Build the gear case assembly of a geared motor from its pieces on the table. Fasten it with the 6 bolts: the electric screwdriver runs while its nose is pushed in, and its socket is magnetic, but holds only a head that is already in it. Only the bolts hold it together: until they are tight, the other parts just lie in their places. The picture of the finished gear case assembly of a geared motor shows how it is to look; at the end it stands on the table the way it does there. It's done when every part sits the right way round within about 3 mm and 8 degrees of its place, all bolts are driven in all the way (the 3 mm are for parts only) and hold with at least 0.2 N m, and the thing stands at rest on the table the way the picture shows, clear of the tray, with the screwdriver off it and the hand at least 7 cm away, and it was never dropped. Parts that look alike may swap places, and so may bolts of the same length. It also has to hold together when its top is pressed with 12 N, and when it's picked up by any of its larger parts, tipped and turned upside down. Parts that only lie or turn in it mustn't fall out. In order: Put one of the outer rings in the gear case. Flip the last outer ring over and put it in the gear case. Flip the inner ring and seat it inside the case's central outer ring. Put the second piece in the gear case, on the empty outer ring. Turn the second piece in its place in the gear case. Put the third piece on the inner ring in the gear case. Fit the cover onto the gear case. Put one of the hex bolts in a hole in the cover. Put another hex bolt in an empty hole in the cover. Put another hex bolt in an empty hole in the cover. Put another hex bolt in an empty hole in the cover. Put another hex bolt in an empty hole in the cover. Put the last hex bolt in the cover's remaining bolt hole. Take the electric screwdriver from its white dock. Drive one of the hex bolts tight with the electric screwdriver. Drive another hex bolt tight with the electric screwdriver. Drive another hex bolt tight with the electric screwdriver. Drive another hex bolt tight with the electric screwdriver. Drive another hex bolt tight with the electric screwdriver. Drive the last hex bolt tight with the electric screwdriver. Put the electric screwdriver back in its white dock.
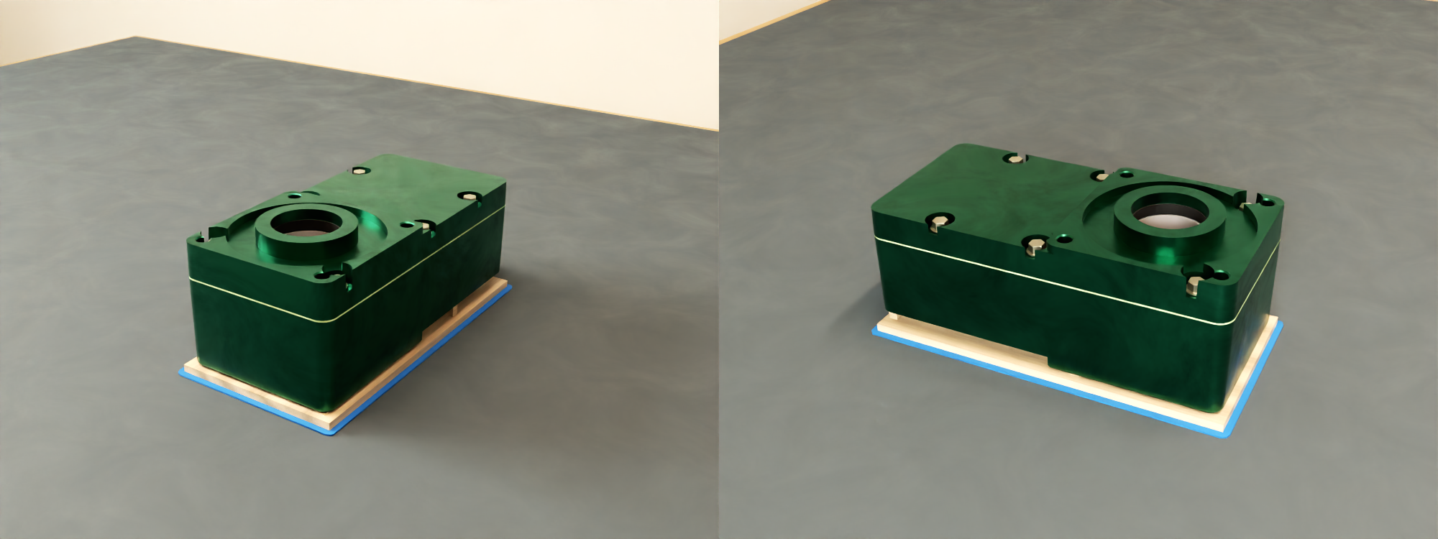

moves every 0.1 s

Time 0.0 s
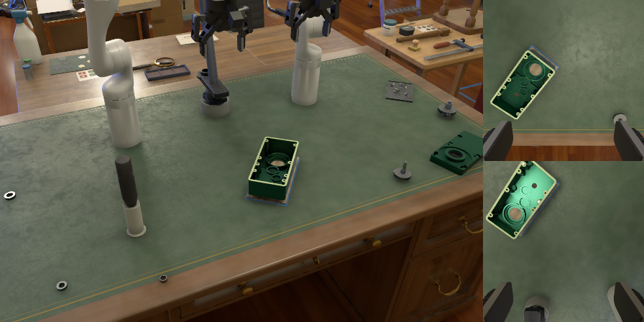C537 R491613510500600499409500460085e419532543 L547615539500600500591500540085e564531616

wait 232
R499500499500501500500
R495499496500503500500
R489499490500506500495
R480497482500511500500
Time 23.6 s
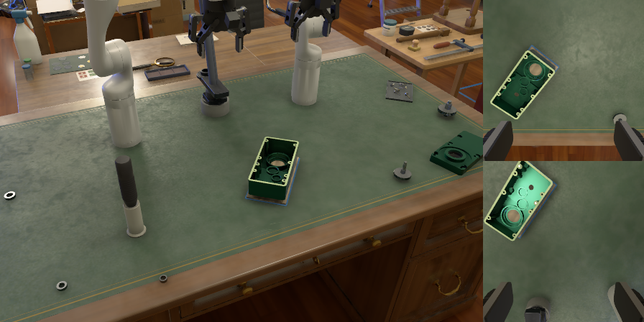C537 R489613508500600499407500463085e418532543 L547615539500600500591500540085e564531616

R472497475500516500489
R465496469500519500500
R460496464500521500494
R459496462500523500500
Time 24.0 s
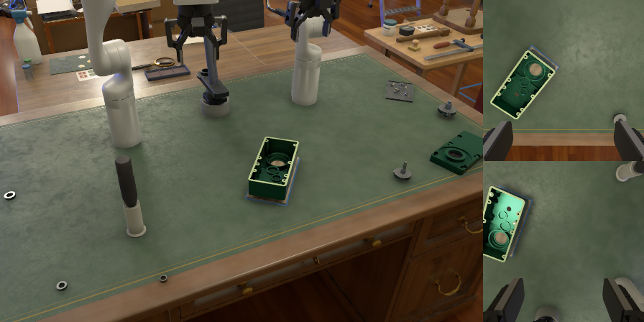C537 R475611495500600499401500489068e414532546 L547615539500600500591500540085e564531616

R459497463500523500495
R458499464500524500500
R457501466500524500495
R457503468500524500500
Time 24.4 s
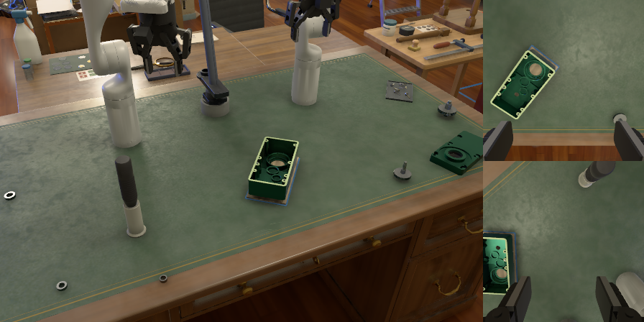C537 R457610480500600499403501524057e413532545 L547615539500600500591500540085e564531616

R456505469500525501496
R453507472500525501500
R451510476500525500495
R451515481499525500500
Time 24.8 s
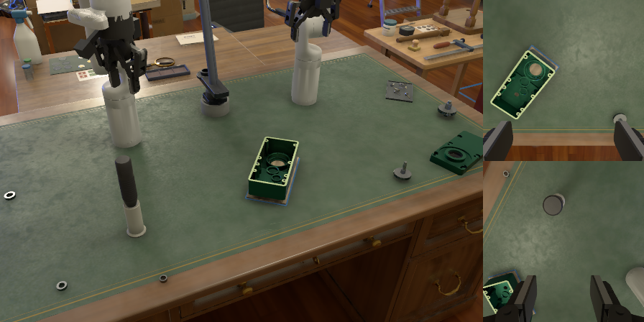C537 R437613468500600500418500558048e412532542 L547615539500600500591500540085e564531616

R452519484499525501497
R452522486500525501500
R452525489500524500500
R454528495500523500500
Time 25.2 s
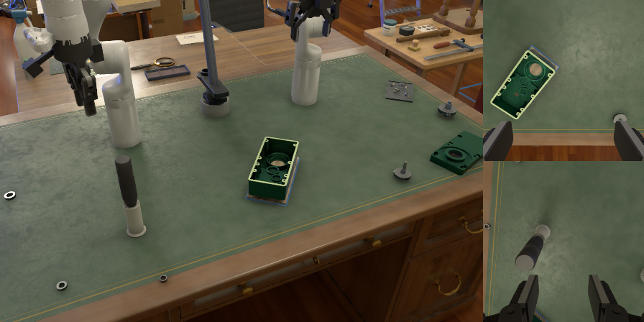C537 R417623462500600500444499583045e410532539 L547615539500600500591500540085e564531616

R456529499499523500497
R457533502499522500500
R457535505499520501500
R459537508500519501500
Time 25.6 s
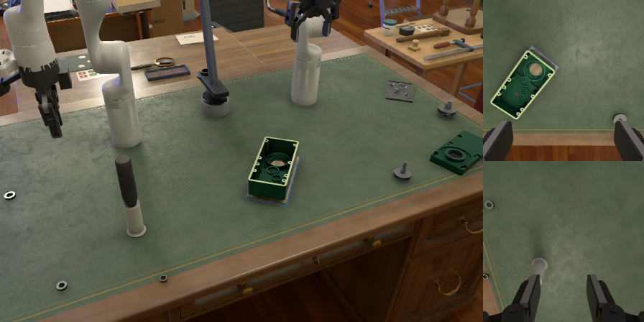C537 R398637463499600500474500596042e409533536 L547615539500600500591500540085e564531616

R461537510499518500500
R463539513499517500500
R464539516499516500503
R463538517500516500503
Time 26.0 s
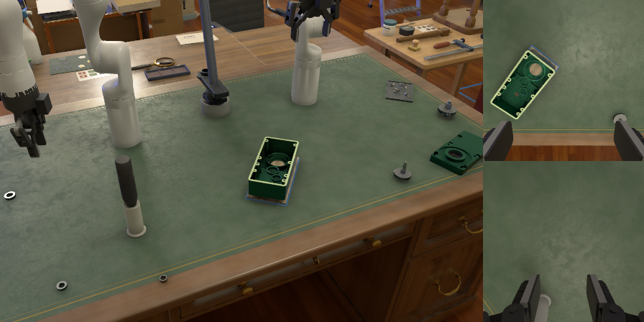C537 R382653468500600500499500600042e406534531 L547615539500600500591500540085e564531616

R462537516500516501503
R464538517499516501496
R464538518499516500500
R465536518499516500500
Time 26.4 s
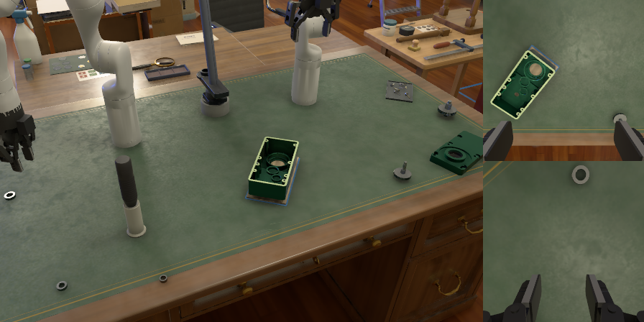C537 R366669475500600500523500597042e400537522 L547615539500600500591500540085e564531616

R466536518500516500500
R465537517500516501500
R464537517500516501500
R467533515499515501500e472517478
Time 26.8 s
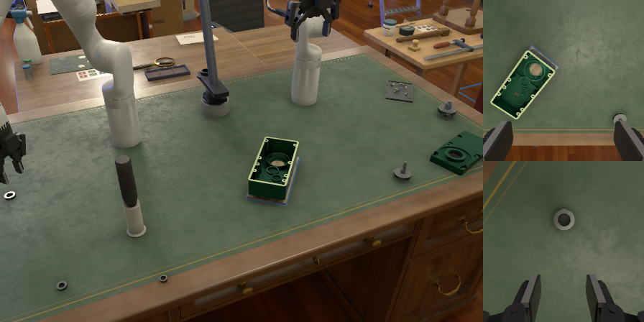C537 R351685482499600501545499589041e389543511 L547615539500600500591501540085e564531616

R473528513499512500500
R482520508499508500500
R489512503500505500500
R496505501
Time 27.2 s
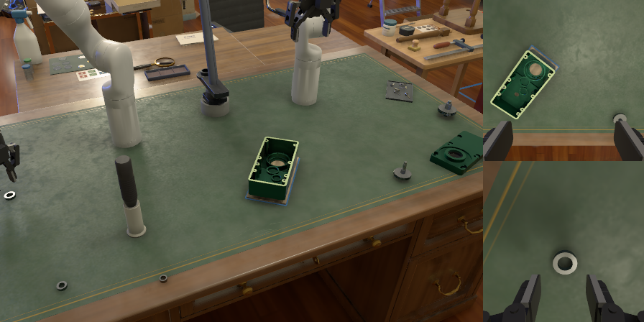C537 R343694486500600501557499582041e380548506 L547615539500600500591500540085e564531616

hold
hold
R500499499
hold
hold
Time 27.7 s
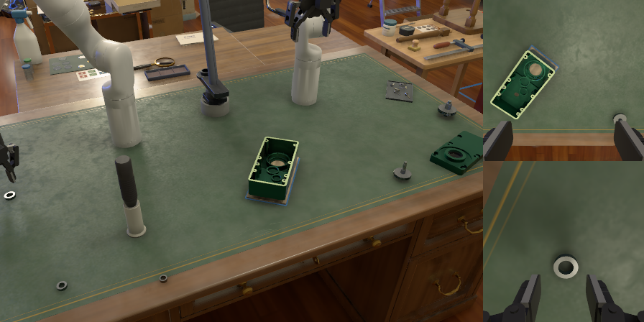C537 R342695486500600501557500582041e380549506 L547615539500600500591500540085e564531616

hold
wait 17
R500503500
R501509501
R502516502
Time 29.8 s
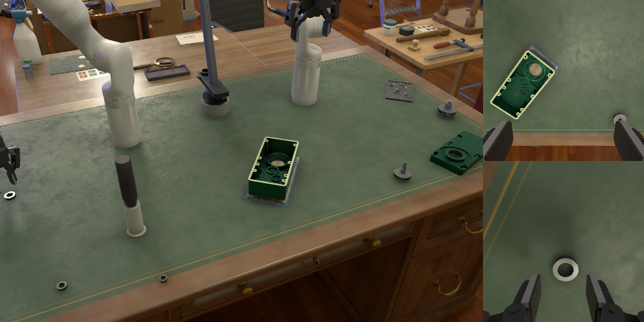C537 R343697486500600501557499582041e379549505 L547615539500600500591500540085e564531616

R501519502
R501517501
R500511500
R500505499
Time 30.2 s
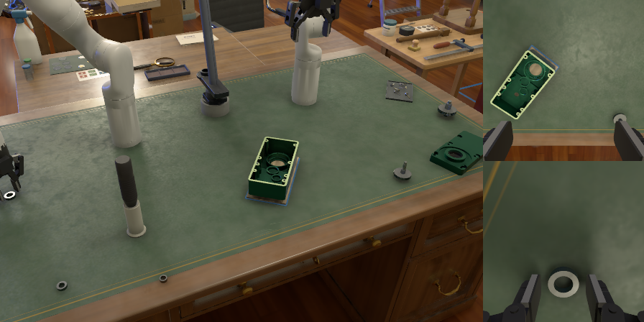C537 R343703487500600501557499582041e375553502 L547615539500600500591500540085e564531616

hold
hold
R500500500499500501460
hold
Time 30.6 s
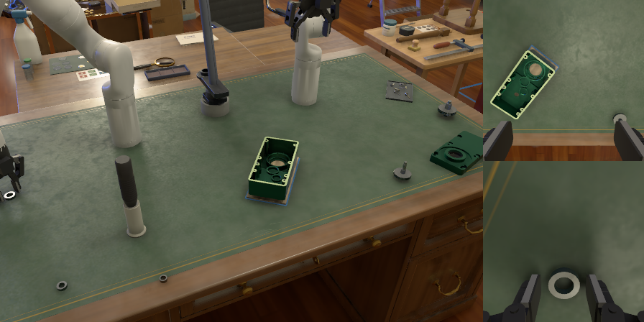C537 R343704487499600500557500582041e375553502 L547615539500600500591500540085e564531616

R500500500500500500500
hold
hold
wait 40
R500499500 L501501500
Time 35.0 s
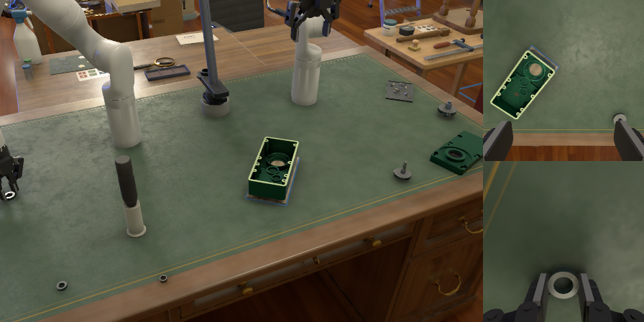C537 R343703487499600500557500582027e375553502 L547615539500600500591500540085e564531616

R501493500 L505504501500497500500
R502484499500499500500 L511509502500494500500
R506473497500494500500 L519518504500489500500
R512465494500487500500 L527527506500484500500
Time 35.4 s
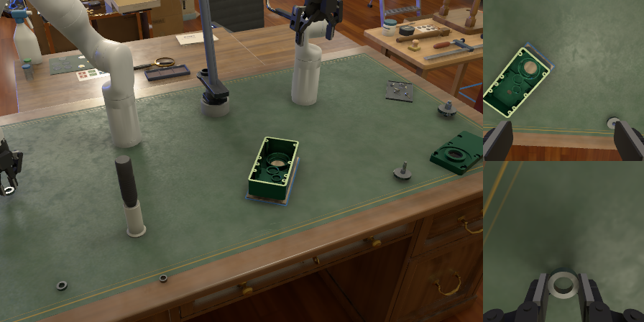C537 R344697486500600500554500584027e379549505 L551619540500600500588500548085e563531617

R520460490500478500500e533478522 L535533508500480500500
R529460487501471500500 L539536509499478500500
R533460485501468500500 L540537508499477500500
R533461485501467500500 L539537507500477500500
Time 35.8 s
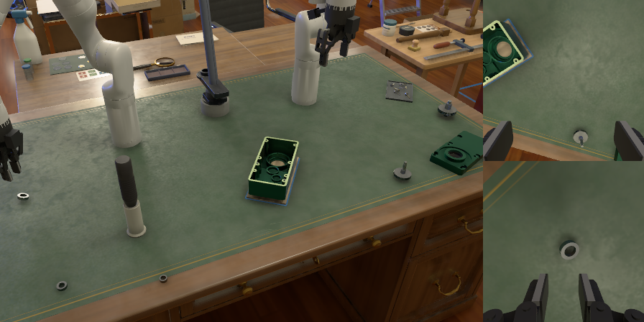C537 R355680481499600500519501598024e392540517 L567634543500600500569500573085e564531618

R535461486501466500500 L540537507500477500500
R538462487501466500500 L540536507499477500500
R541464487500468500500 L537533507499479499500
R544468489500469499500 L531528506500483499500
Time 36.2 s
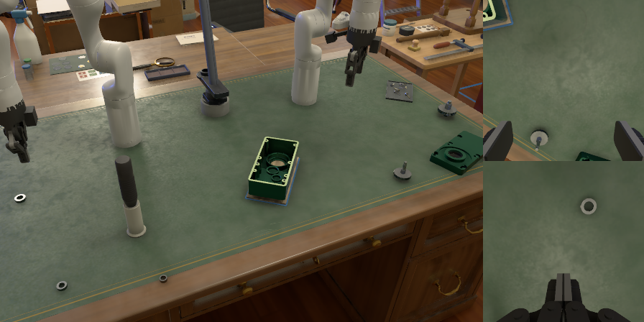C537 R371664476499600499471500596000e401535530 L583650546500600500541500591085e567532613

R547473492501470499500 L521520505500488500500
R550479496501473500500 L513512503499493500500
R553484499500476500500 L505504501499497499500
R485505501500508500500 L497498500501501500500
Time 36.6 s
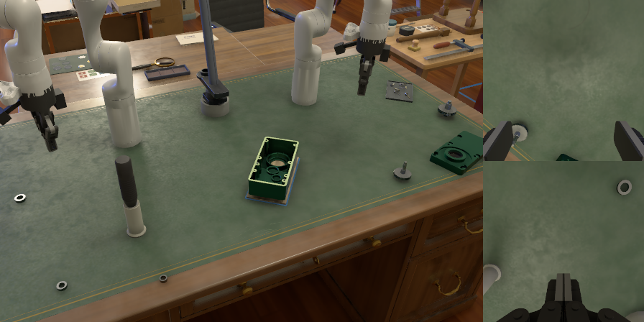C537 R392654474499600499436500577000e406532540 L590656548499600500529500596085e570532610

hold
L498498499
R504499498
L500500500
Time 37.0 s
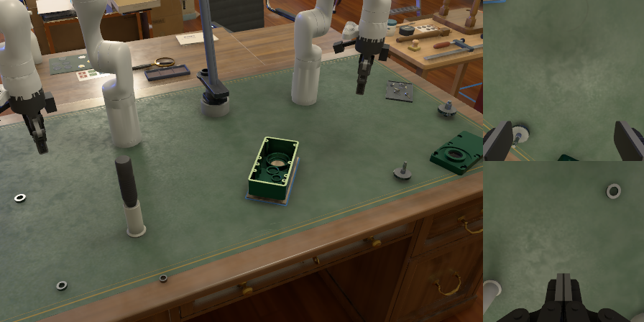C537 R382657474499600499448500585000e404533536 L589655547499600500531500595085e569532610

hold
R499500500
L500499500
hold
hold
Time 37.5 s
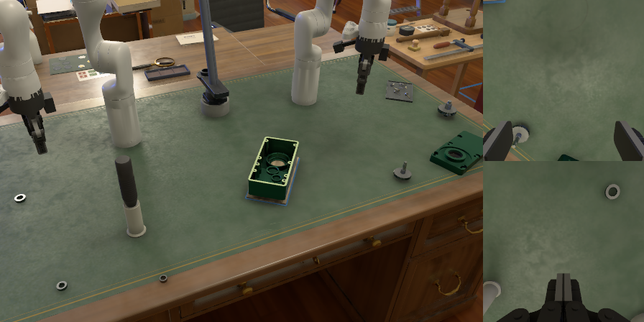C537 R382657474499600499448500586000e404533536 L589655547499600501531500595085e569532610

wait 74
R500500500500500500506
R497503501
R493508502500501500511
R485518505500504499500
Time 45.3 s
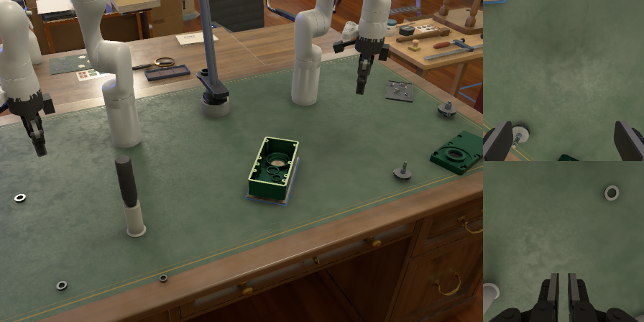C537 R381659474499600499449500586011e403533535 L589655547499600501531500595085e569532610

R477528506500506499509
R470536510500507500500
R467539511500508500508
R464541513500508500500
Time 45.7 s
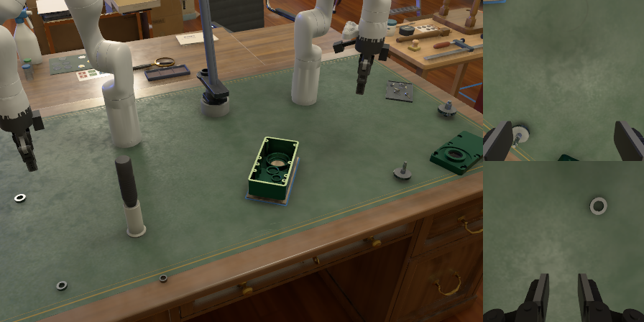C537 R369673478500600500457500590031e397537525 L589655547499600500531500595085e569532610

R464541512500508500507
R466540510499508500500
R469537509499508500500
R476529508500506500503
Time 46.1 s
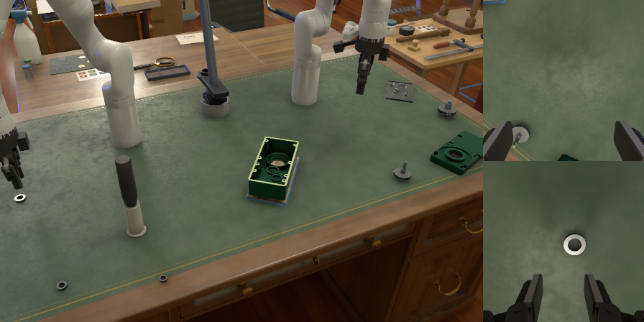C537 R355690482500600500468500595038e383544513 L589655547499600500531500595085e569532610

R484518505500503501500
R492508502499502501500
hold
R500500500500500500500
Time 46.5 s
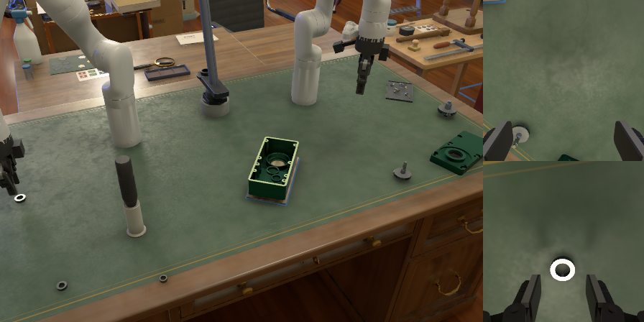C537 R350695484500600500472500596041e378547510 L589655547499600500531500595085e569532610

hold
hold
hold
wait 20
R500502500
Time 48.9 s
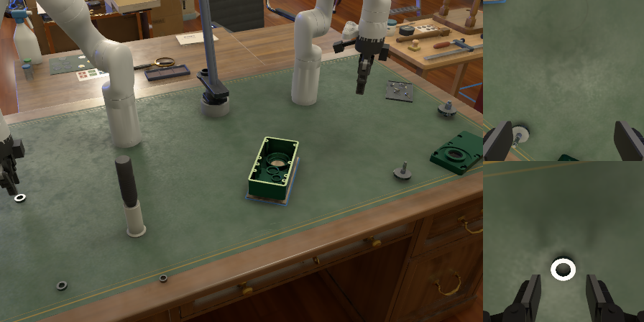C537 R350695483500600500472500596041e379547510 L589655547499600501531500595085e569532610

R501508501
R502514501
R502518501500500501500
R502517500e489509492
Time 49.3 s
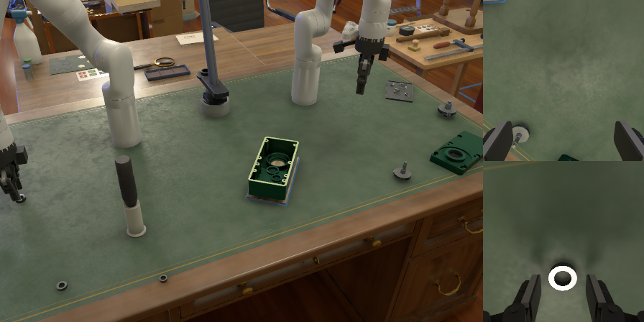C537 R351701484499600500472500596041e376549507 L589655547499600501531500595085e569532610

R502513501
R499506500
R499503500
hold
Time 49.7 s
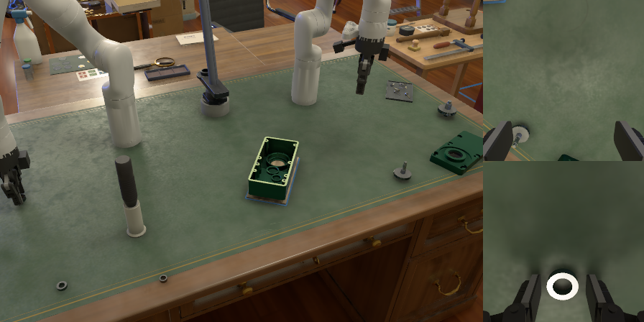C537 R351704484499600500472500596041e373551506 L589655547499600501531500595085e569532610

R500501500
R500500500500500500460
hold
hold
hold
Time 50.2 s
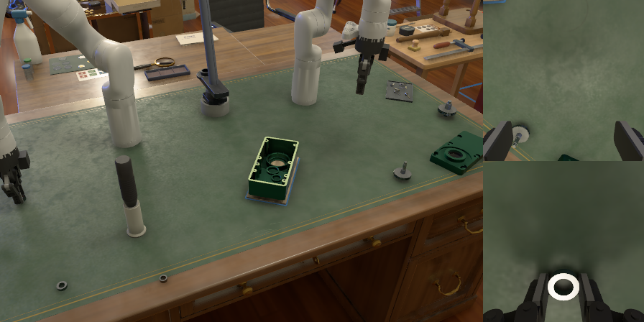C537 R351704484499600500472500596027e373551506 L589655547499600501531500595085e569532610

hold
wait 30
R500498500
R500492500
R503484500500499500500
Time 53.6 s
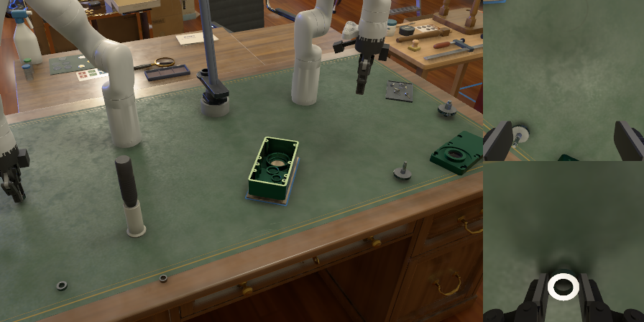C537 R351702484499600500471500596027e374551506 L589655547499600501531500595085e569532610

R511475501500495500500
R524472504500490500500
R538475506500484500500
R548481507501479500500
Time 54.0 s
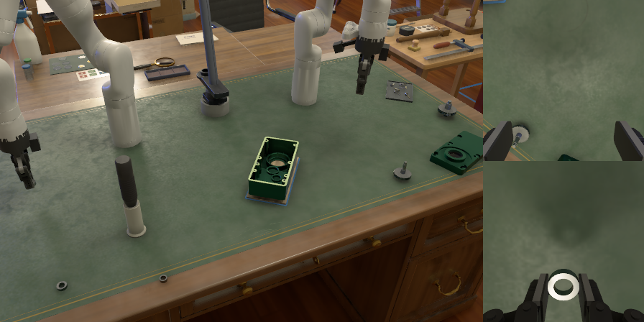C537 R363691486499600499455500589027e383543515 L589655547499600501531500595085e569532610

R552483506501478500500
R552483506500478500500
R553483507500478500500
R553483508500478500500
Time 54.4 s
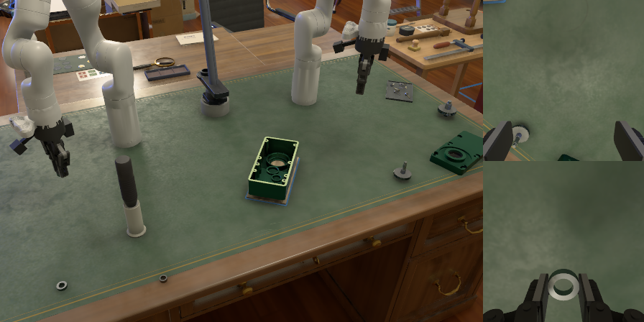C537 R385684489498600499429499570027e396536526 L589655547499600501531500595085e569532610

R551483508501478499500
R550483507501477499500
R551485507500477499500
R552488508500478499500
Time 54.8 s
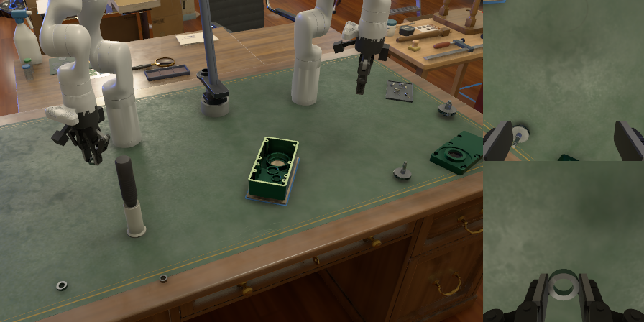C537 R407677492499600499410499543027e404533537 L589655547499600501531500595085e569532610

R552490508500478499500
R553491508500477499500
R554492508501477499500
R555493507501477499500
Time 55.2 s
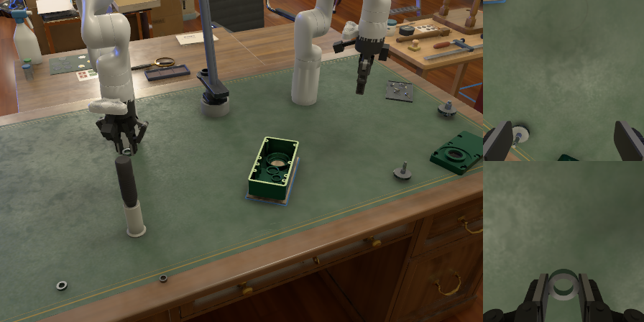C537 R429673496499600499401499510027e408532541 L589655547499600501531500595085e569532610

R556496506501477500500
R556498506500477500500e514503484
R555499507500477499500
R554499508500477499500
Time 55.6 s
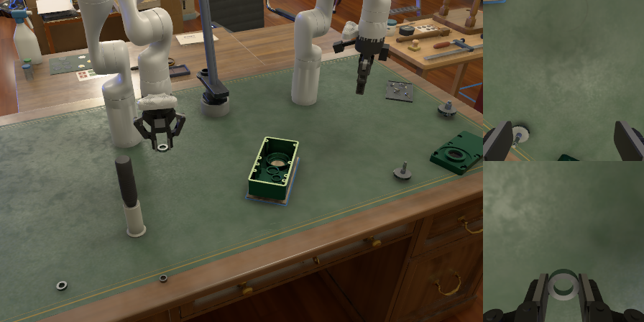C537 R453672499499600499403499476027e413533535 L589655547499600501531500595085e569532610

R554501508500477499500
R554501508500476499500
R553502508500476500500
R554503508500477500500
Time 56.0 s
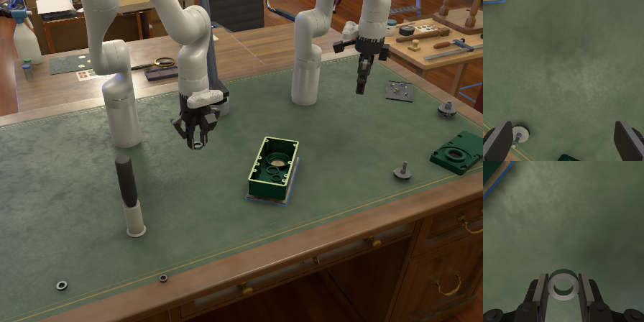C537 R475673502500600499417499445027e422537525 L589655547499600501531500595085e569532610

R554504507500477500500e533514478
R555505507500477499500
R554506507500477499500
R554508507500477499500
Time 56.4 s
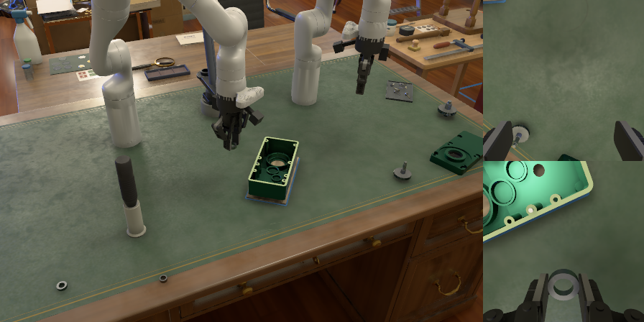C537 R498675505501600500440500420027e437543515 L589655547499600501531500595085e569532610

R554508507499478500500
R552508507499479500500
R546507506499481500500
R537506504500484499500
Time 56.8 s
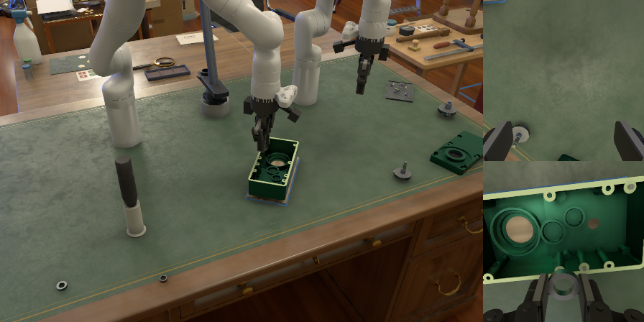C537 R519678509500600499467500406027e453553508 L589655547499600501531500595085e569532610

R525503503500489499500
R514501502500494499500
R506500502
hold
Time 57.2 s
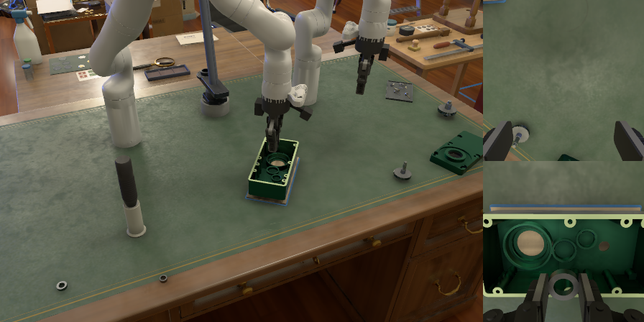C537 R525679509501600500474500403027e458557507 L589655547499600501531500595085e569532610

R500500499500500500500
hold
hold
hold
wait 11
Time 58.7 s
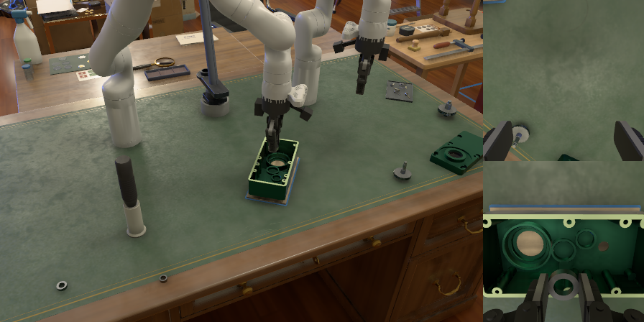C537 R525679509501600500474500403027e458557507 L589655547499600501531500595085e569532610

R500502500500501501500
R500506500501502503500e510505502
R500513500502504507500
R500522500502507512500
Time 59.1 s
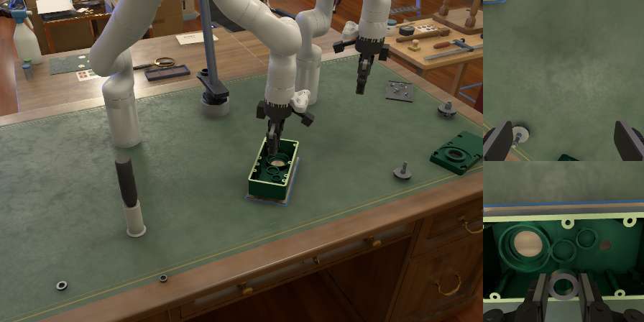C537 R525682509494600502470500405027e462559507 L589655547499600501531500595085e569532610

R500529499502508515500
R500531500502507513500
R500527500501505508500
R500520500
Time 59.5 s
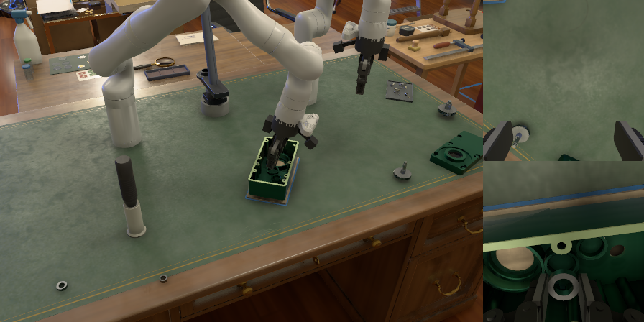C537 R525694509479598505462497408027e475573504 L589655547499600501531500595085e569532610

R501514500
R501508500500500500500
R500505501
R500504500500499500500
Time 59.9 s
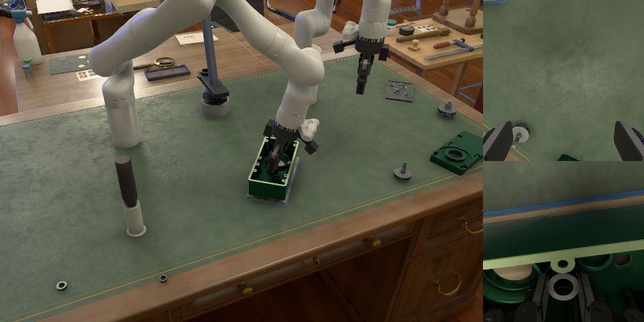C537 R525697509478598505462496408027e477575504 L589655547499600500531500595085e569532610

R501504500500498500500
R501504500500497500500
R502505500501496500500
R502505500501496500500
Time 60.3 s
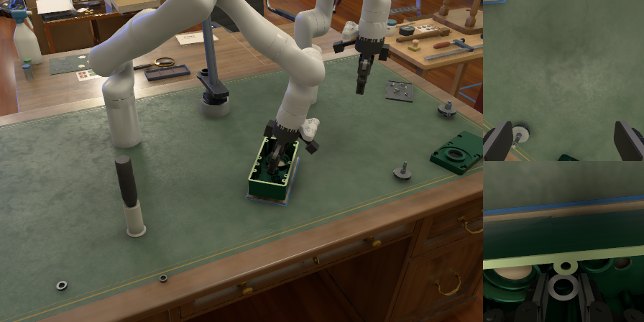C537 R525697509478597506466498406027e477576503 L589655547499600501531500595085e569532610

R502505500500496497500
R501505501498496492500
R500505501497496488500
R499505501497496486500
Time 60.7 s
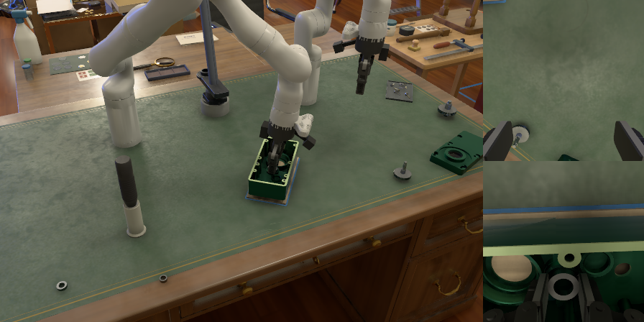C537 R525697509491600501471499404027e472571503 L589655547499600500531500595085e569532610

R499504502497496488500
R499503502498497493500
R498503502500499498514
R498503502501499500507
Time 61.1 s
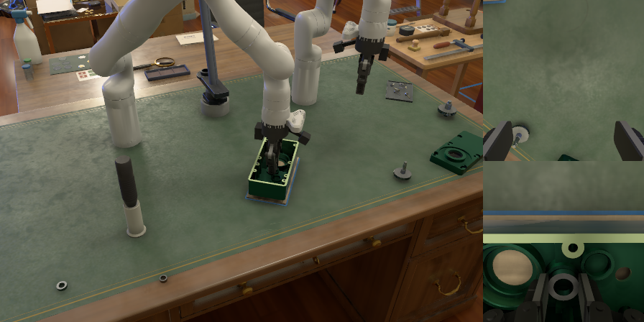C537 R525698509501600499474499403027e466565504 L589655547499600501531500595085e569532610

hold
R498502501500500501500
hold
R499502500
hold
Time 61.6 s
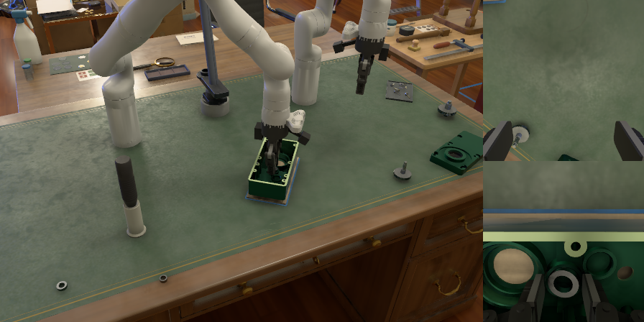C537 R525698509501600499474500403034e467565504 L589655547499600501531500595085e569532610

hold
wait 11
R499500500
R499496500
R499493500500500500485
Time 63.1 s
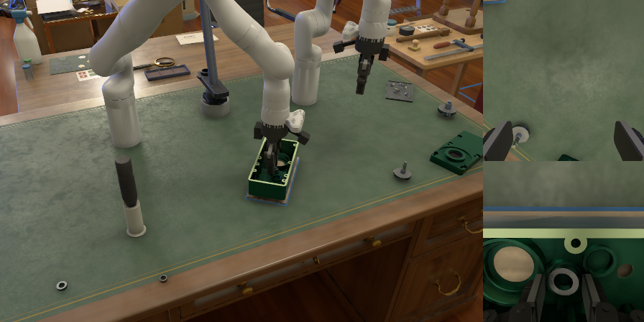C537 R524697509500600500474500403034e466565504 L589655547499600501531500595085e569532610

R500491499
R500493499
R500496500
hold
